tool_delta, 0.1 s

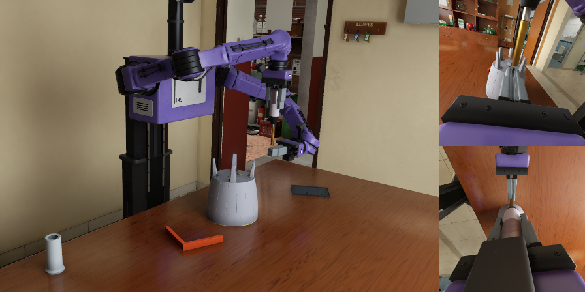R 205 250 1536, 0 100 -1, 80 0 -60, 35. L 207 423 1537, -75 0 -66, -66 0 75, 3. Base. Camera 619, 1 26 97, 100 -4 0

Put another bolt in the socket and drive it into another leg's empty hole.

R496499501500500500489 L500500500500500500503
